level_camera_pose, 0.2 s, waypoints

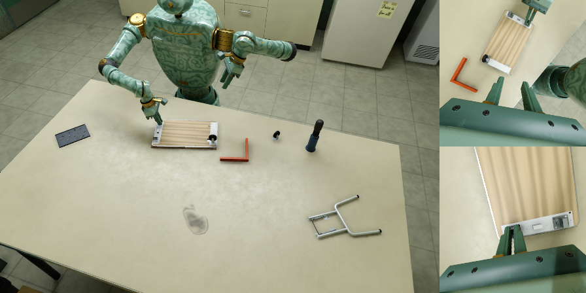R -294 1055 1065, 25 97 -1, -3 0 -100, 7. L 23 840 1095, -41 91 -9, -20 0 98, 37. Base. Camera 1854, 0 76 65, 100 -1 0
R427764516525597499497500400007 L506710524459591491480500598037 B500500500

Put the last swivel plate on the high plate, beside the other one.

R427764516526597499498500400000 L506710524458591492481500598037 B500499500
